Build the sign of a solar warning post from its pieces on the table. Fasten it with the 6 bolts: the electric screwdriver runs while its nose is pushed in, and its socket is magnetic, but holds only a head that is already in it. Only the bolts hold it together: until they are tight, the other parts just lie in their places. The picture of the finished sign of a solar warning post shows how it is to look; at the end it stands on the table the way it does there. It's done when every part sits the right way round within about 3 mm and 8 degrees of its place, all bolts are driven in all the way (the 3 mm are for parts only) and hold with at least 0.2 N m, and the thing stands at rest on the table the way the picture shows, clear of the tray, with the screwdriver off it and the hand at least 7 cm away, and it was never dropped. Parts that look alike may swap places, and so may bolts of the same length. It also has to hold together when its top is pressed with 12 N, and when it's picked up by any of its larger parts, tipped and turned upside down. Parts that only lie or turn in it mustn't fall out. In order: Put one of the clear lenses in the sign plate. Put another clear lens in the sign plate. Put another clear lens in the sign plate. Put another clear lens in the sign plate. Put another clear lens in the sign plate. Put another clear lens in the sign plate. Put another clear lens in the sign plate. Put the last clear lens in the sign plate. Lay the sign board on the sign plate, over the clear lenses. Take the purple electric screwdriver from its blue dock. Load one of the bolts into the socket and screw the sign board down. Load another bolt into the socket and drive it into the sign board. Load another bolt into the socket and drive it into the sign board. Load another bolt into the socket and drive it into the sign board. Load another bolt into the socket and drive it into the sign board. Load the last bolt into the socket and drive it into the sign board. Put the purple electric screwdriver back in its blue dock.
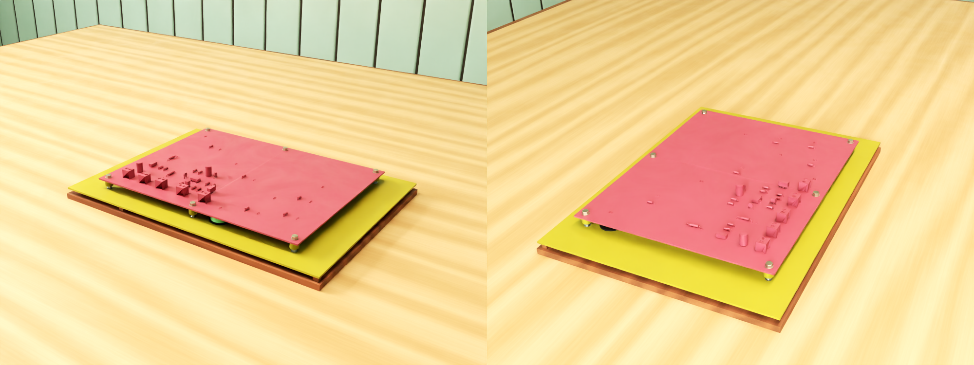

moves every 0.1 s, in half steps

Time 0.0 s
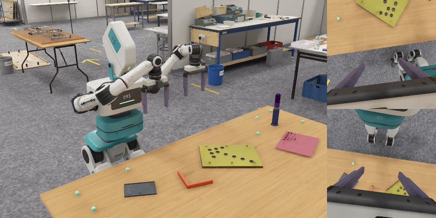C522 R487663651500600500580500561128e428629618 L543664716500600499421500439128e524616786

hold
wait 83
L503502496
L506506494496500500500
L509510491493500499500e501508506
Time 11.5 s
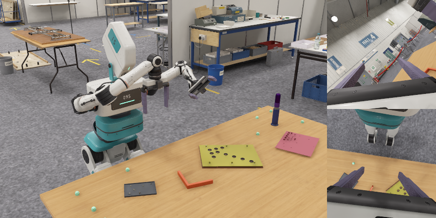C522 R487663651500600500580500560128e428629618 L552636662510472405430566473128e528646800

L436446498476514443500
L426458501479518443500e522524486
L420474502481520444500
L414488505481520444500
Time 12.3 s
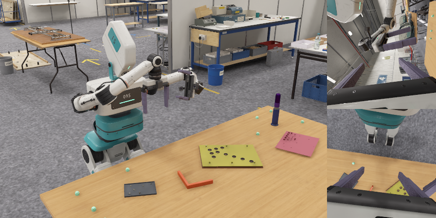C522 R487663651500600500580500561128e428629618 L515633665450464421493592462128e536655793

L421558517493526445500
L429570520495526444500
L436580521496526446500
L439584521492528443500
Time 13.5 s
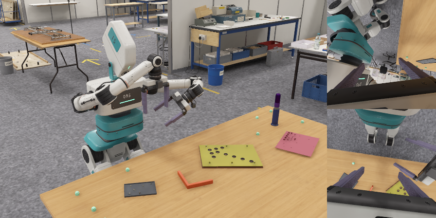C522 R487663651500600500580500561128e428629618 L491689680420556478545531416128e550665770

L544572506493532445500e517482455
L551564502495528448500
L556550499496526450500
L560544497500524453500e509484461
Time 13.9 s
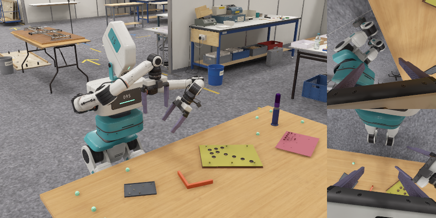C522 R487663651500600500580500561128e428629618 L503703680444583491534512407128e553662760

L563534495499520455500
L562524494501518459500
L560518493502516461500e504482469
L556510490501516463500
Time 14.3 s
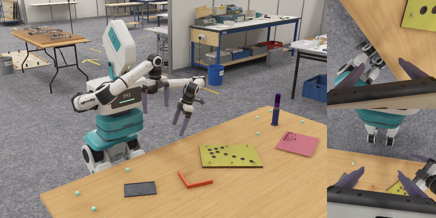C522 R487663651500600500580500560128e428628617 L517708679471596497523504403128e554659753

L552502490501514468500
L547500491501510472500
L541498492501508477500
L536496494500506479500
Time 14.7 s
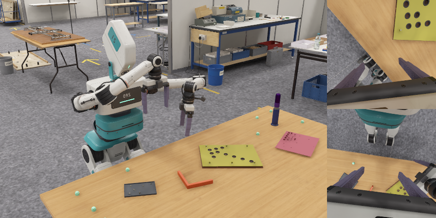C522 R487663651500600500580500561128e428628617 L527708677491600499515501401128e554656748

L529494496500504484500e499486489
L520496496502504487500
L514496497502504490500
L508498498
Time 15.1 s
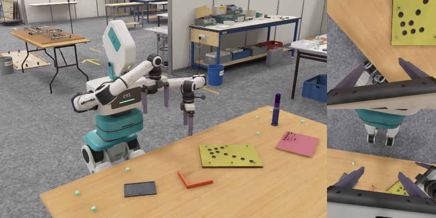C522 R487663651500600500580500561128e428629617 L531707676500600500513500401128e554654746

L502500499499500498500
L500500500
hold
hold
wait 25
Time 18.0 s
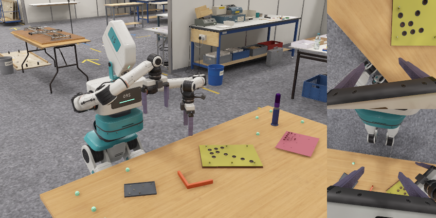C522 R487663651500600500580500561128e428629617 L531707676500600500513500401128e554654746

R495504496500502500500
R488514486500510500500e478494485
R480526472500518500500e459486474
R469538460500526500500e444486467
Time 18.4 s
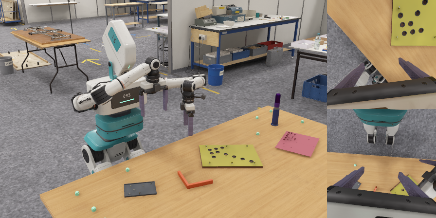C522 R484668646500600500585500552128e423627614 L531707676500600500513500401128e554654746

R464548454500532500500e434486465
R463550452500534500500e432486471
R462550450500534500486e436492473
R460550451502534499500
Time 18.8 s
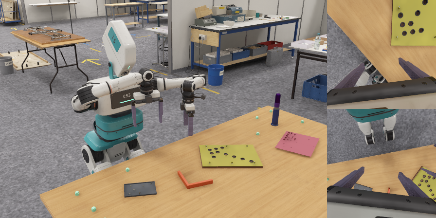C522 R475679635500600500596500528128e408625607 L531707676500600500513500401128e554654746

R460550451503534501460
R459550449501534502460
R459548449498534501460
R457548450498534501460e444518480
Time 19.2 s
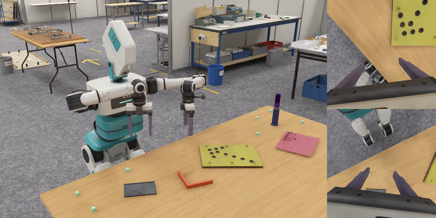C522 R466690624500600500600500502078e396631601 L531707676500600500513500401128e554654746

R457550450500534500460
R459550449500534500460
R459550449501536502478
R461548448500536500500
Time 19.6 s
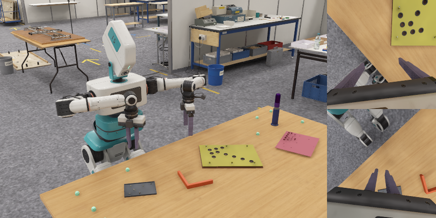C522 R456702613500600501597500474026e384636597 L532707676500600500513500401128e554654746

R461550448500534500500
R461552453500532500500
R469552464498524501500
R485546481498512501500e486512499
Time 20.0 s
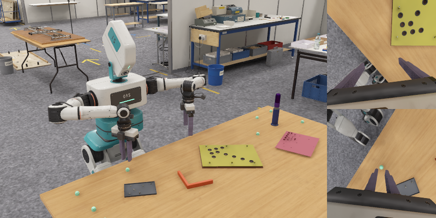C522 R449713604500600500589500455026e375643595 L531707676500600500513500401128e554654746

R495532491500506500500
R499514498500502500500
hold
hold
hold
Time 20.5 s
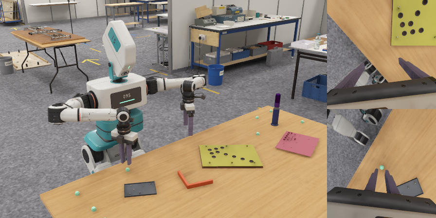C522 R449716603500600500588500453026e374643595 L531707676500600500513500401128e554654746

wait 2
R501504502500500500491
R502518504
R503530505
R504536507
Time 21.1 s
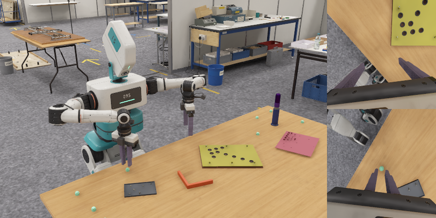C522 R449720604500600500588500453018e375645595 L531707676500600500513500401128e554654746

R503536505
R501528502
R500518500
hold
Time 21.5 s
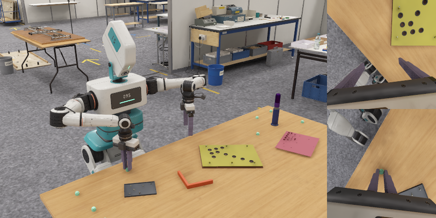C522 R449726604500600500588500453017e376648594 L531707676500600500513500401128e554654746

hold
hold
R500502500500500500483
hold
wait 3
